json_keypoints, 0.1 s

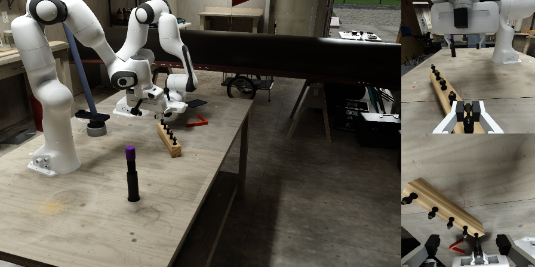R 342 -77 936, 3 17 -98, -99 15 0, 80. L 336 112 887, -3 -100 -8, -100 3 -2, 11. Camera 1007 -1458 1511, -26 88 -40, 96 29 2
{"right": {"points": [338.1, -97.1, 1054.5, 391.1, -84.2, 936.5, 292.3, -68.8, 936.1]}, "left": {"points": [338.8, 231.3, 896.9, 320.5, 112.2, 886.5, 351.0, 111.4, 887.2]}}

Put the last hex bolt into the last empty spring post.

{"right": {"points": [338.1, -97.1, 1054.5, 391.1, -84.2, 936.5, 292.3, -68.7, 936.2]}, "left": {"points": [338.8, 231.4, 895.8, 325.7, 112.1, 885.6, 345.7, 111.6, 886.0]}}
